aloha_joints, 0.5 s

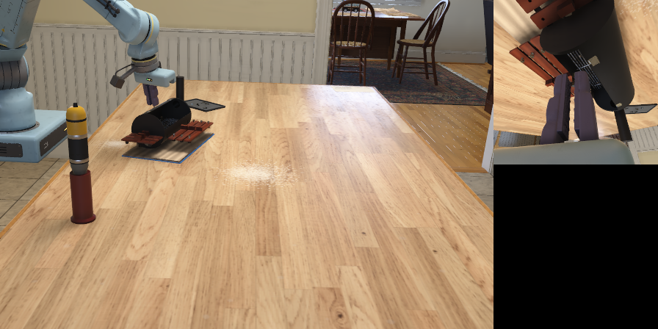R joints 47 33 27 95 -19 63 -101, 543 -210 136, 10 20 -97, -88 47 0, 6. Torso joints 405. Base. Camera 844 -1648 488, -3 94 -34, 100 4 3
[0.815, 0.584, 0.476, 1.665, -0.332, 1.093, -1.770, 0.08, 0.405, 0.000, 0.000, 0.000]

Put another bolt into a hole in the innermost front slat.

[0.939, 0.804, 0.577, 1.524, -0.358, 1.176, -2.135, 0.05, 0.405, 0.000, 0.000, 0.000]
